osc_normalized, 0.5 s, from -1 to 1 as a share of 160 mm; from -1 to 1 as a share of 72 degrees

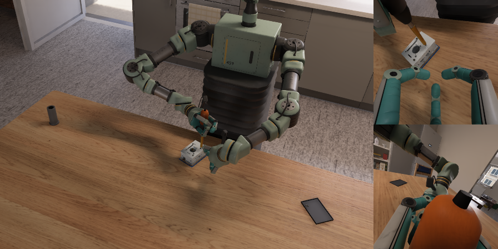R 485 7 206, 61 79 3, 78 -61 -14, 0, tips 0 0 136, -15 -16 79, 1 -1 85. L 507 25 84, -52 -43 -74, -71 70 10, 26, tips 0 21 133, 18 -10 132, -18 -10 132. Base. Camera 1637 313 1158, -74 -27 -61, -37 93 4

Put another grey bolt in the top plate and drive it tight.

[0.000, 0.008, -0.016, 0.000, 0.000, 0.000, 0.98, 0.000, 0.000, 0.000, 0.000, 0.000, 0.000, 0.000, 0.000, 0.000, 0.000, 0.000, 0.000, 0.000, 0.000, 0.000, 0.63, 0.000, 0.000, 0.000, 0.000, 0.000, 0.000, 0.000, 0.000, 0.000, 0.000, 0.000, 0.000]
